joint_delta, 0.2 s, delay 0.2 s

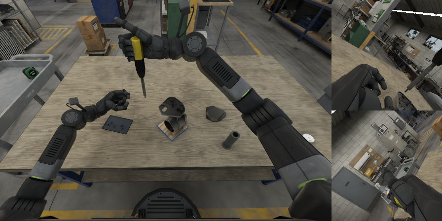R joints 66 16 -51 89 113 -42 48, 449 140 1227, -57 82 -1, 82 57 -2, 0, tips 65 95 80, 22 47 76, 5 47 76, -12 46 76, -30 50 76. L joints 10 34 -8 101 105 -42 13, 477 156 982, 2 -99 -16, -99 0 -10, 6, tips 18 -32 107, 18 -63 107, 6 -43 74, -10 -40 66, -22 -39 59. Torso joints 325. Base. Head 0 50. Camera 79 2 1411, 63 0 -78, 0 -100 0

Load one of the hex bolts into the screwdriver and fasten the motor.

R468550552466567419412500t499500501i500500497m500501496r500500497l500500499 L663563399413454332485500t500500500i500501500m500500500r500500500l501500499 B500500500
